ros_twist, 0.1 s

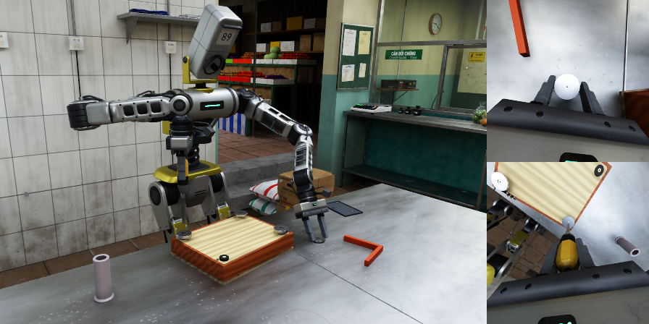R 353 -316 263, 0 1 -100, 71 -70 -1, 31. L 580 80 17, 48 -13 -87, -26 -97 0, 47. Base. Camera 1262 -963 587, -69 68 -25, 70 71 2

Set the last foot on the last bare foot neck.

right_twist: {linear: {x: 0.015, y: 0.024, z: 0.070}, angular: {x: 0.00, y: 0.00, z: 0.00}}
right_gripper: {position: 0.000}
left_twist: {linear: {x: -0.026, y: 0.025, z: 0.090}, angular: {x: 0.00, y: 0.00, z: 0.00}}
left_gripper: {position: 0.037}
cmd_vel: {linear: {x: 0.000, y: 0.000}, angular: {z: 0.00}}
